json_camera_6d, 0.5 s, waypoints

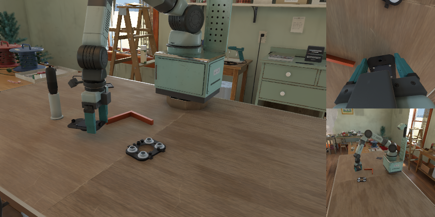R -220 52 837, -3 93 37, -22 35 -91, 78. Camera 414, 3 -93 -37
{"arm": {"position": [-0.220, 0.052, 0.837], "rotation": [0.976, 0.107, -0.191, -0.217, 0.351, -0.911], "gripper": 0.078}}

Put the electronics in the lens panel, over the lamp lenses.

{"arm": {"position": [-0.118, 0.062, 0.817], "rotation": [0.940, -0.099, 0.325, 0.339, 0.354, -0.872], "gripper": 0.071}}
